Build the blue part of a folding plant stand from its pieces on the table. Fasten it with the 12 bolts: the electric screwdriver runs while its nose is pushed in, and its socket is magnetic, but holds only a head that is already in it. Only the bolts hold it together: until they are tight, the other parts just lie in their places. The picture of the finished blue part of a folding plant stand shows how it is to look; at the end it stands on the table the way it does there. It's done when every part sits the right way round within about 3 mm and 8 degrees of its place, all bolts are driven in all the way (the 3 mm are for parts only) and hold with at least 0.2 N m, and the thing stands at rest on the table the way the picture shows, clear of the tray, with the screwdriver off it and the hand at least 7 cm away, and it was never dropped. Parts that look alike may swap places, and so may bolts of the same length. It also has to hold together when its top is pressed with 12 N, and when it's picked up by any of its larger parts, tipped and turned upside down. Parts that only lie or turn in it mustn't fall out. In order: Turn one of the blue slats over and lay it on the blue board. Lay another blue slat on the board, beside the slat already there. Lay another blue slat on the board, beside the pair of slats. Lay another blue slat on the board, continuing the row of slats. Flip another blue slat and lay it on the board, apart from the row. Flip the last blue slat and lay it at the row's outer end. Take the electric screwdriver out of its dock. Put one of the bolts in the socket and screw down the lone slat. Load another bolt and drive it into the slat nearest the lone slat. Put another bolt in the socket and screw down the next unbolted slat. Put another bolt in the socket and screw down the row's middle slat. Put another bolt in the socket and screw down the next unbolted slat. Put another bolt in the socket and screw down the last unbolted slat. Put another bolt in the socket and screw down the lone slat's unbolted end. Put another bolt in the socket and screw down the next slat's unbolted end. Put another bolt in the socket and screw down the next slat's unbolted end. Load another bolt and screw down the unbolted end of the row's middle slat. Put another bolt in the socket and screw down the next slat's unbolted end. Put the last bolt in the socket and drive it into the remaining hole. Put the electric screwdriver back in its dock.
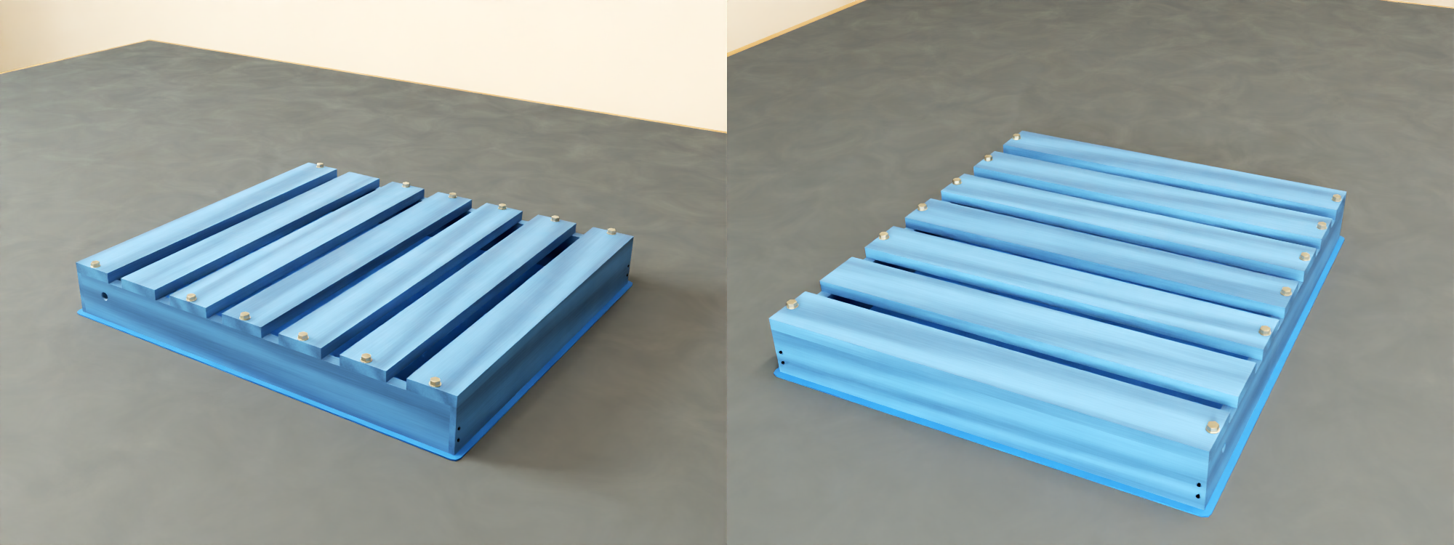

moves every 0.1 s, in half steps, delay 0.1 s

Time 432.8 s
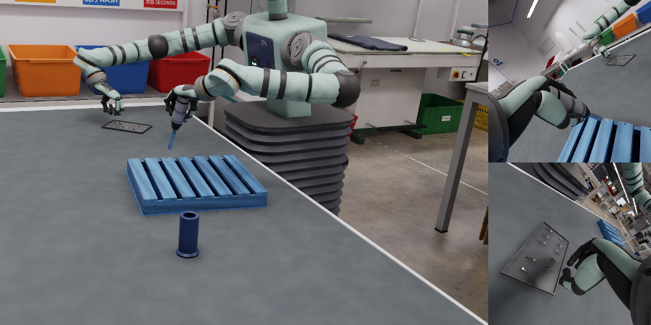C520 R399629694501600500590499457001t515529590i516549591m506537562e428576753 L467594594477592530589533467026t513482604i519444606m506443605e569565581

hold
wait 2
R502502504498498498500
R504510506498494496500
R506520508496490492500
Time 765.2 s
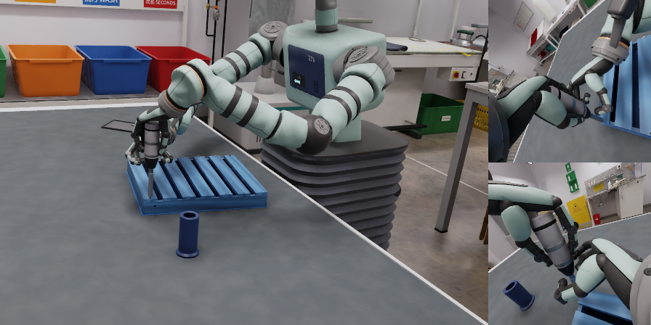C520 R460609536535539415407500462028t513511591i513568592m506536563e480586654 L458600537498600502592503462026t513483604i520445606m505444605e547583537

hold
Ri500499500
Rt501505500i501495500
hold
Ri501495500
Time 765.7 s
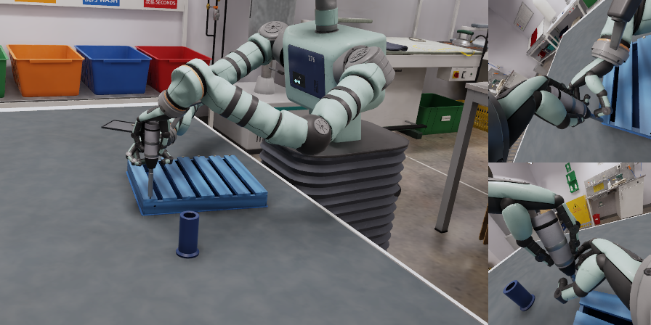C520 R460609535535539415407500462023t513514591i514564592m506536563e481586653 L458600537498600502592503462026t513483604i520445606m505444605e547583537

Rt500503500i500495500
Rt500502500i500495500
Rt501500500i500495500
Rt500496500i501495500 Li498514495
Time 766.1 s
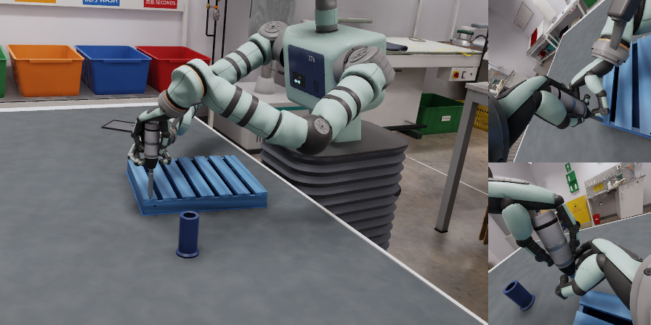C520 R460609535535539415407500462018t513517591i514559592m506536563e481586653 L458600537498600502592503462026t513483604i520445606m505444605e547583537

Rt500499500i500499500
Rt500504499i501496498m500500499
Rt501511498i502492496m500500497
Rt501515495i502487493
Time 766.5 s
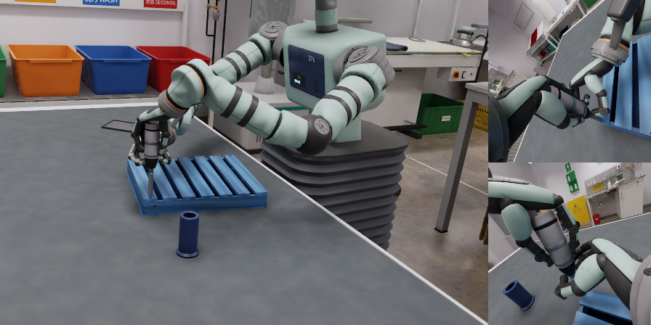C520 R460609535535539415407500462014t514520590i515557591m506536561e481586653 L458600537497600502592503462026t513483604i520445606m505444605e547583537

Rt501512496i502488494m500500497
Rt501512496i502486494m500500497
hold
Ri503486494m500500497
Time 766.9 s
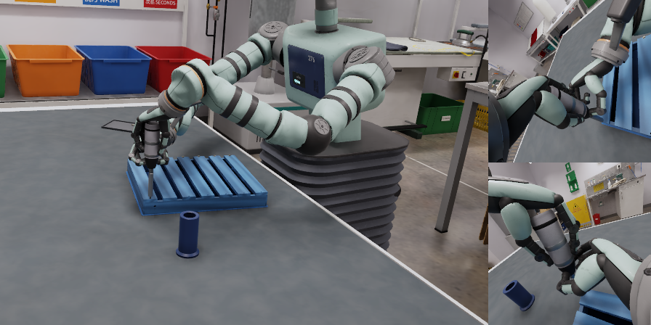C520 R460609535535539415407500462011t514523590i515556591m506537556e480586653 L458600537498600502592503462026t513483604i520445606m506444605e547583537

hold
Rm500500497
R502494504500500502500
Rm500500498
Rm500501498
hold
Rt501511495
L502498504t501482495i498509497m500507497
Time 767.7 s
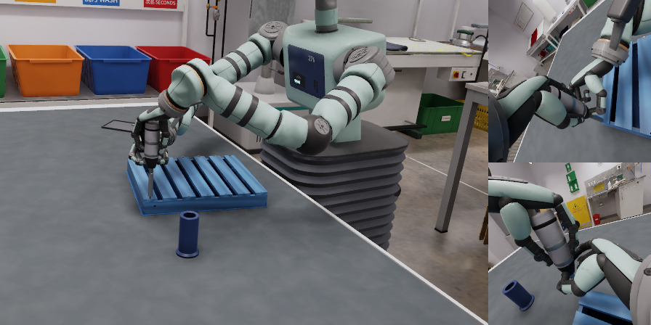C520 R460609535535540415407500462011t514523590i516556591m506538553e480586653 L458599537497600502592503462026t513483604i520445606m506444605e547583537

Lt500496499i500502499m500502499
Lt500501500i500499500m500499500
Lt500501500i500499500m500499500
Ri501486493 Lt500501500i500498500m500498500
Lt500502500i500498500m500498500
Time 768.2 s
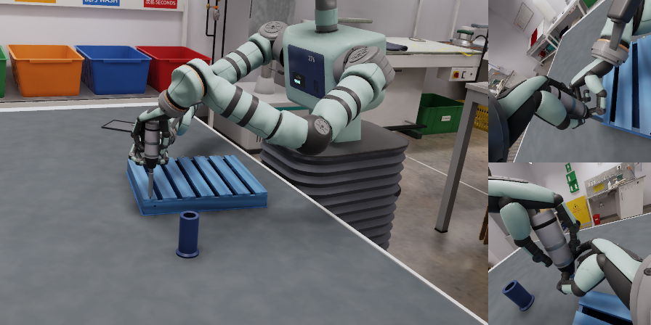C520 R460609535535540415407500462011t514523590i515556591m506538553e481586653 L458600537497600502592503462031t513485604i520443606m506442605e547583537

Lt500504500i500492500m500494500
Rt502511495 Lt500503500i500494500m500495500
Lt500501500
Lt500499500
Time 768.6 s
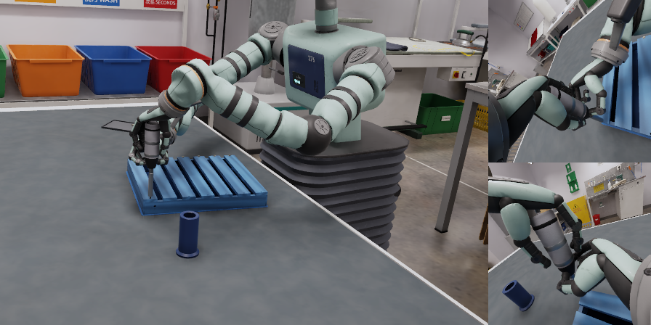C520 R460609535534540415407500462011t514523590i514555591m506538553e481586653 L458600537497600502592503462039t513488604i520436606m506436605e547583537

hold
L502494502t500498500
L502494502498500500500
L502494502496500496500
L502496502496500494500t500498500
L502500504
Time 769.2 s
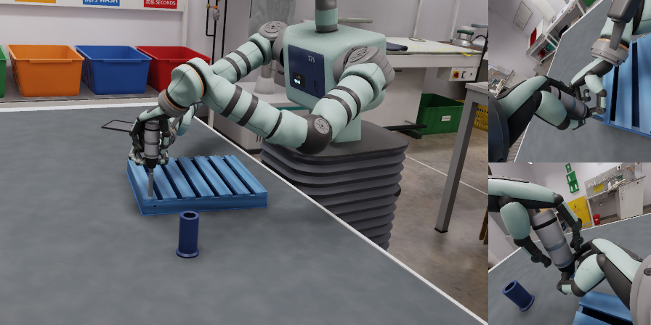C520 R460609535534540415407500462011t514523590i514555591m506538553e481586653 L458599537499600500592501462038t513486604i520436606m506436605e546582537

R504496504 L502502504t500499500
R504498504 L504504502
R504500504 L502506502
R502502504 L502508502
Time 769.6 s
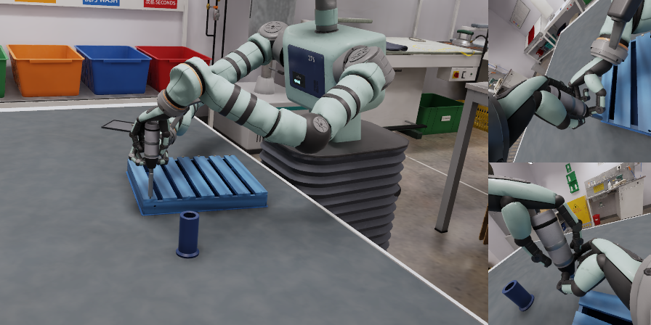C520 R460610535534539415407499462011t514523590i514555591m506538553e481586653 L459600537500600500592500462037t513485604i520436606m506436605e546582537

R502502502 L502508502
R502502502 L500508502
R502502504
Rt501511495 L502506502t500499500
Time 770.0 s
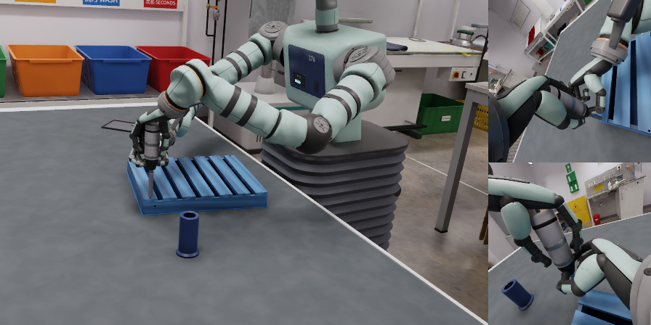C520 R460611536534539415407499462011t515523590i514555591m506538553e481587653 L459601537500600500592500462037t513485604i520436606m506436605e546583537

hold
R504498502 Li500502500m500501500
Lt500501500i500506500m500505500
R502498502
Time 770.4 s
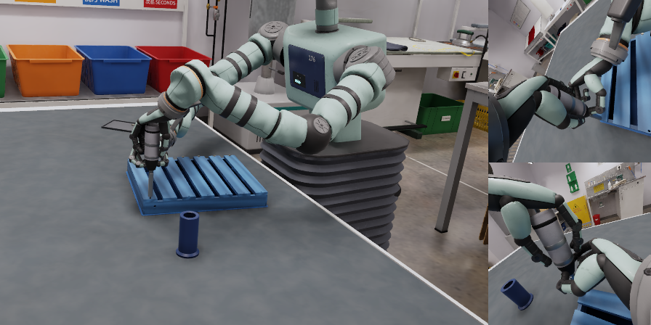C520 R460611536534540415407499462011t515523590i514555591m506538553e481587653 L459601537500600500592500462035t513485604i520437606m506437605e547583537

Li500506500m500505500
L502504502i499506500m500505500
Lt500498500i499502500m500501500
Rt500511495 Lt501488498i499506498m500504498
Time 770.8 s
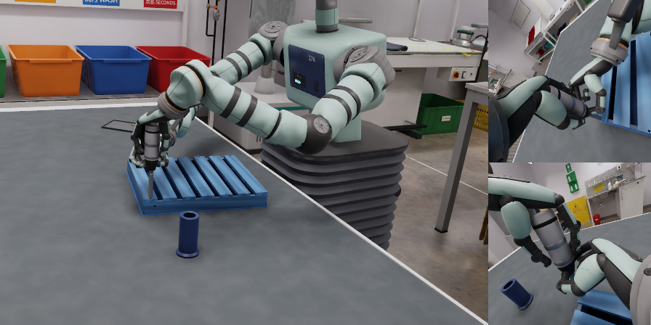C520 R460611536534540415407499462011t515523590i514555591m506538553e481587653 L459601537500600500592500462031t513486604i520443606m506442606e547583537

R502498502 Lt501478495i499510496m499508496
Lt502475493i498514495m499512495
Lt502477493i498513496
L502504502t502476493i498514496m500512496
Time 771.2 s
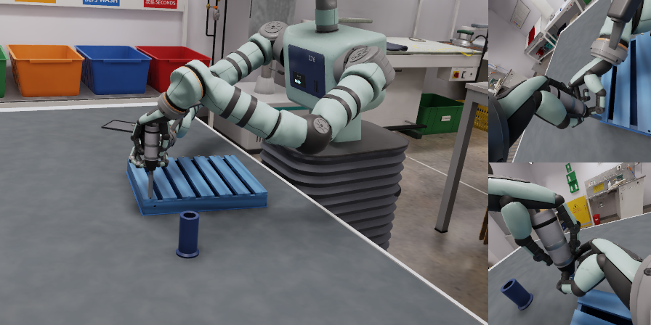C520 R460611536534540415407499462011t514523590i514555591m506538553e481587653 L459601537500600500592500462026t513482604i520443605m505443605e547583537

hold
R502498502
hold
R502500502 L500504502
